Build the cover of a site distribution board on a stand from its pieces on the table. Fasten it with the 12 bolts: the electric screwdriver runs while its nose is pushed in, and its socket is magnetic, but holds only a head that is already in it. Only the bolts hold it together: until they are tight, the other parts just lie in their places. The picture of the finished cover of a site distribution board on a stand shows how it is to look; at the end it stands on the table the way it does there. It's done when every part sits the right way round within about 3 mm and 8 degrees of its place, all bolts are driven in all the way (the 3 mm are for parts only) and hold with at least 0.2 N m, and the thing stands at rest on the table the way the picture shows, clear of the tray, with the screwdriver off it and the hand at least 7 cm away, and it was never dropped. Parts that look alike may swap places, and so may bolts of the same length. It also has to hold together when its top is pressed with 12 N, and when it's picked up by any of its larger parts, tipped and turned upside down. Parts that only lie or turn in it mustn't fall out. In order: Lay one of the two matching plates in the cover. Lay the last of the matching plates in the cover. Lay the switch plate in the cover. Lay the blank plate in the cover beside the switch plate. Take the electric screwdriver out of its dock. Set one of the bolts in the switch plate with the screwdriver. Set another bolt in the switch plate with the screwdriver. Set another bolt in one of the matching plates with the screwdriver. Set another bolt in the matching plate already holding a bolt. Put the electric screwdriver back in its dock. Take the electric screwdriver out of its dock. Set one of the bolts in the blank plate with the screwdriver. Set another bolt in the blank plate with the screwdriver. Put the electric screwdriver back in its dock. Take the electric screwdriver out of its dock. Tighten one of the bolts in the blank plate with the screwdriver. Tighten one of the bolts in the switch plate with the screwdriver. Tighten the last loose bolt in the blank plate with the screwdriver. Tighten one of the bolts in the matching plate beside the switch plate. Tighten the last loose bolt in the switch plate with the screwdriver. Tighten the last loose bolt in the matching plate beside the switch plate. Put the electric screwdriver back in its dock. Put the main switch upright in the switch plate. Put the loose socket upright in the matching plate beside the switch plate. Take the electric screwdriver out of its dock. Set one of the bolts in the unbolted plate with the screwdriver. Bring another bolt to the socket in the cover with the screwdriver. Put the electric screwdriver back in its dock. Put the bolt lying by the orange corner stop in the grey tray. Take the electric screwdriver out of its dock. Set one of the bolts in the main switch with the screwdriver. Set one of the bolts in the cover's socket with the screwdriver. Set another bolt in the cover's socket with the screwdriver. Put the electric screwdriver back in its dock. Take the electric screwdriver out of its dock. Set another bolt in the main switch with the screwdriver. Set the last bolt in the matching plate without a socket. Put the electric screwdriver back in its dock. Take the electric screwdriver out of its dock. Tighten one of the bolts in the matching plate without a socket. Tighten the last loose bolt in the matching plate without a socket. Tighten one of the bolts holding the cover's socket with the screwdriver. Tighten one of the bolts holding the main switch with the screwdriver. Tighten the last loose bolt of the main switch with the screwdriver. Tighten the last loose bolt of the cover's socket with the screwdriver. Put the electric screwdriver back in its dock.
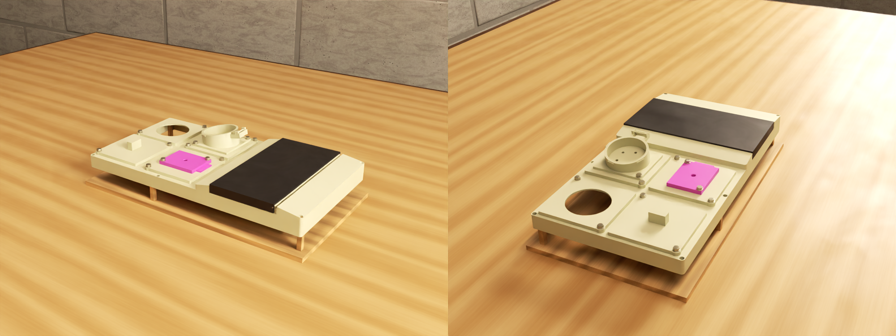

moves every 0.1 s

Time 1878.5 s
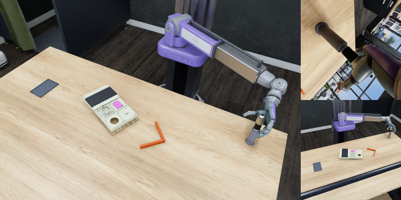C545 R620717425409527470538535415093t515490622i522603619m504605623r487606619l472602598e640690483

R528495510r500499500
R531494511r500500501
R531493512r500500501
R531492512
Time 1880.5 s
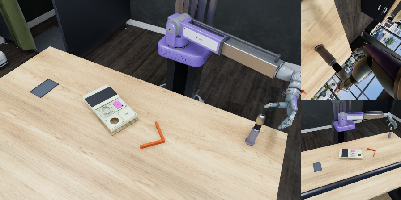C545 R646712434409527470538535415093t515490622i522603619m504605623r487606619l472602598e663686490

done
